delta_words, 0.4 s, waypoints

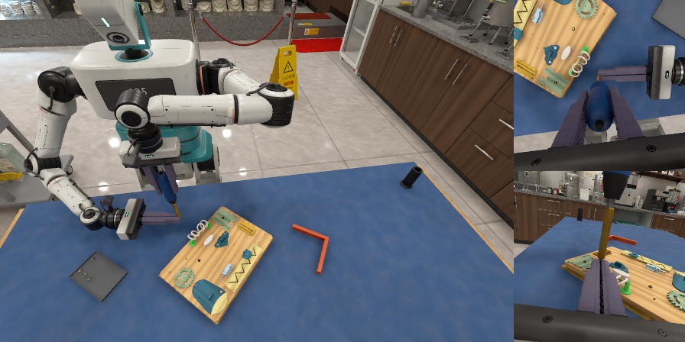R -252 684 409, 99 9 7, 7 0 -100, 1. L -242 521 407, 0 100 0, -99 0 -16, 32. Base. Camera 768, 2 73 68, 100 -2 0

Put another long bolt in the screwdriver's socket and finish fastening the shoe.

R up 4 tipright 1 close 1 L down 1 away 1 tipaway 0 close 9 B500500500
